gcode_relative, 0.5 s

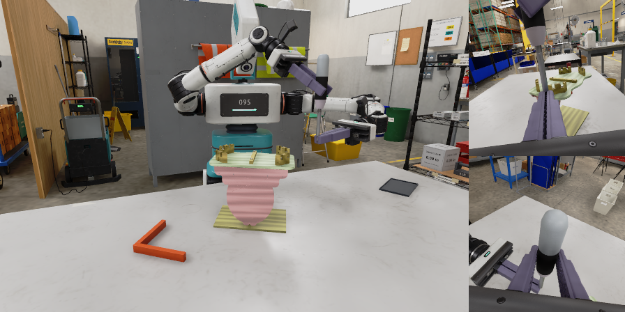R 576 168 364, 58 59 -56, 71 -71 -1, 32. L 566 174 222, 42 -90 -9, -91 -42 0, 2. Base. Camera 1388 -146 409, -96 8 -27, 8 100 0

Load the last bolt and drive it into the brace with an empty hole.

T1 G91 G1 X0.2 Y-0.5 Z6.6 A0.0 B0.0 C0.0 S0.0
T2 G91 G1 X0.0 Y0.0 Z0.0 A0.0 B0.0 C0.0 S0.0
